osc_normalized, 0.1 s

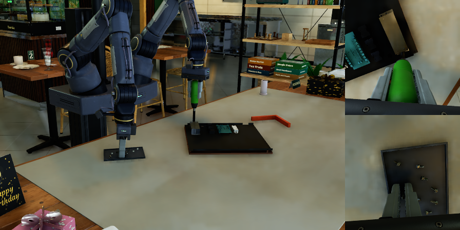R 451 -288 16, -6 -7 -100, -77 64 0, 7. L 454 127 156, 0 -1 -100, -96 -27 0, 31. Base. Camera 1395 -1073 546, -63 71 -30, 75 67 1

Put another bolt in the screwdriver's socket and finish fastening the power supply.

[0.000, 0.000, 0.000, 0.000, 0.000, 0.000, 0.84, -0.003, -0.002, -0.007, 0.000, 0.000, 0.000, 0.99, 0.000, 0.000, 0.000]
